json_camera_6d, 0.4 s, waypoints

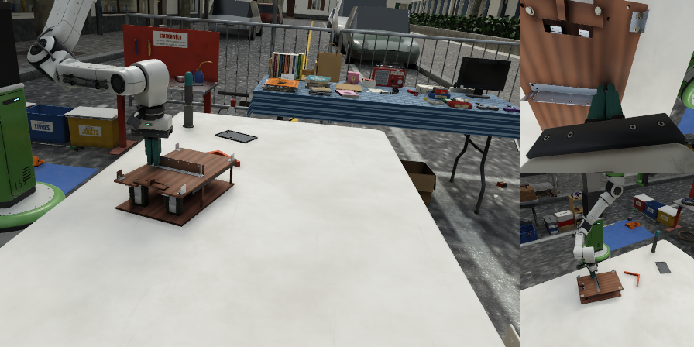R -285 -38 1147, -6 90 44, -100 -9 4, 6. Base. Camera 1266, 7 -93 -36
{"arm": {"position": [-0.285, -0.038, 1.147], "rotation": [-0.079, 0.434, -0.898, -0.995, -0.089, 0.044], "gripper": 0.006}, "base": [0.000, 0.000, 0.000]}

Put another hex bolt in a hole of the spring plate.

{"arm": {"position": [-0.285, -0.035, 1.149], "rotation": [-0.079, 0.434, -0.898, -0.995, -0.089, 0.044], "gripper": 0.000}, "base": [0.000, 0.000, 0.000]}
